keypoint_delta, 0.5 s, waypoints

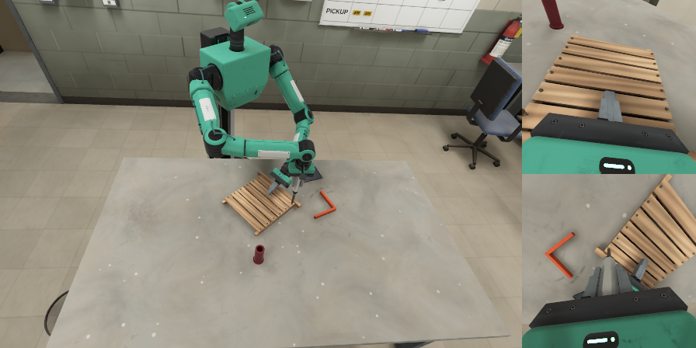R 241 940 834, 0 100 0, -100 0 -6, 27. L 126 1085 895, -60 56 -57, -69 0 72, 0. Base. Camera 1127, 6 73 68, 100 -8 0

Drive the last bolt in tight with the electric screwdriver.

R501508499486500499512500500 L500507500501504502501504502 B500500500
